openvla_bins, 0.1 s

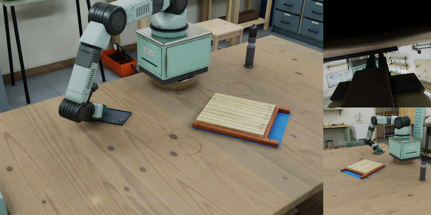R -232 6 1500, 28 -1 96, -95 -16 28, 11. Camera 778, 0 -87 -50

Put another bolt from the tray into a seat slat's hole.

128 128 128 128 128 128 0
